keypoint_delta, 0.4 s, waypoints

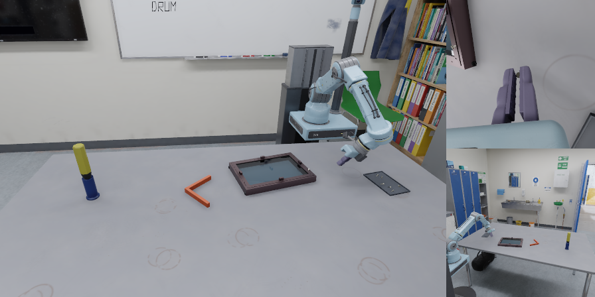R 507 603 980, -54 82 16, 76 40 51, 6. Base. Camera 1414, 0 48 88, 100 0 0

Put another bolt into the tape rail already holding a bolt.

R443514522464454529447443538 B500500500
